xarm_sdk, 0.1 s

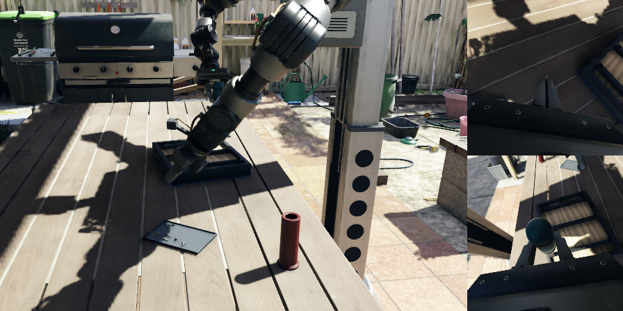R 349 -104 195, -15 76 -64, 98 20 1, 36. L 501 331 82, 53 -37 -76, -58 -82 0, 2. Base. Camera 453 1439 543, -10 -93 -34, -99 10 2
right.set_servo_cartesian([348.9, -103.6, 194.7, 179.3, -50.5, 102.1])
right.set_gripper_position(278)
left.set_servo_cartesian([500.7, 330.7, 82.2, -179.7, -40.3, -35.5])
left.set_gripper_position(17)
base.move(0.0, 0.0, 0.0)

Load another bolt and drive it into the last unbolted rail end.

right.set_servo_cartesian([348.9, -104.5, 189.6, 179.9, -50.7, 101.6])
right.set_gripper_position(3)
left.set_servo_cartesian([499.6, 268.1, 95.1, -180.0, -58.6, -35.2])
left.set_gripper_position(37)
